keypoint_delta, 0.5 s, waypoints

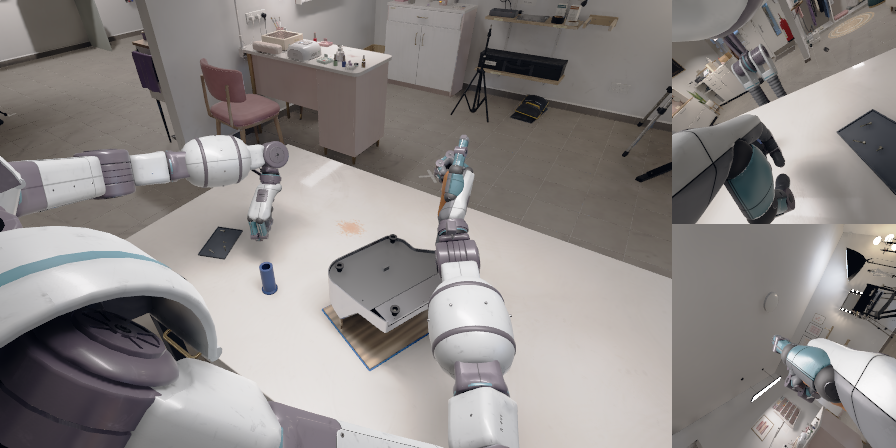R 207 461 810, -59 -29 75, 80 -34 50, 0, tips 84 117 98, 32 55 90, 7 56 87. L -237 804 944, 4 100 3, 20 -3 98, 4, tips 24 -41 133, 27 -76 135, 9 -54 92. Base. Camera 884, -1 63 78, 100 1 0

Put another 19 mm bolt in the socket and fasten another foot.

R500498500500502500499502500t498501500i500500496m500501495 L377555521490500496474499513t500500500i500500500m500500500 B500500500
